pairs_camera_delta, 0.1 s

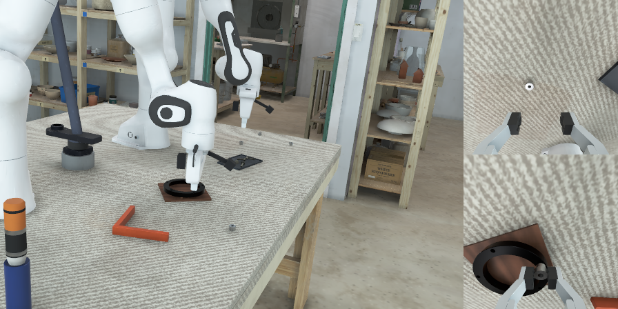R -103 82 1357, -9 95 29, -3 29 -96, 16. L 49 -125 1920, -11 96 24, -5 23 -97, 49. Camera 528, 9 -95 -29

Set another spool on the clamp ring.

R: position x=+0 y=+0 z=+0 grip=-4 | L: position x=+2 y=+23 z=+23 rotation rx=+2.5 ry=+0.3 rz=-1.1
